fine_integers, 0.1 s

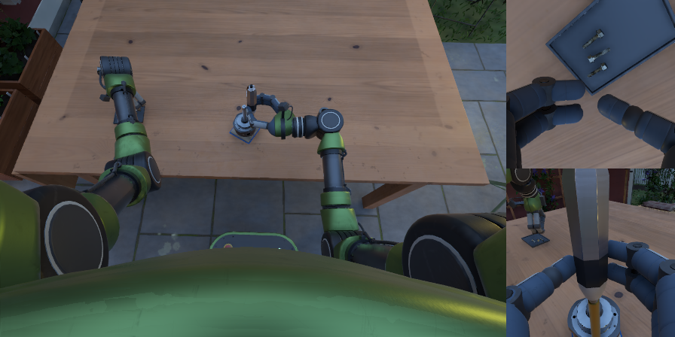R 543 17 194, 62 78 -12, 79 -62 4, 22, tips 0 -19 143, 12 20 146, -12 19 145. L 642 470 48, 1 -1 -100, 61 79 0, 10, tips 0 14 129, 12 -13 131, -12 -13 131. Base. Camera 89 3 825, 36 1 -93, 3 -100 0
54267,1718,19369,-17891,-9137,-16239,2197,0,-1942,14345,1151,1996,14554,-1152,1935,14521,64230,47000,4767,10097,29658,-68,1040,0,1447,12920,1151,-1303,13062,-1151,-1303,13057,0,0,0

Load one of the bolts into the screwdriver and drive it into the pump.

54168,1707,18926,-17939,-9138,-16188,735,0,342,13374,1151,-97,13667,-1151,-27,13752,64241,47002,4749,10073,29656,-53,1055,0,1451,12915,1151,-1315,13057,-1151,-1314,13052,-17,2,-3
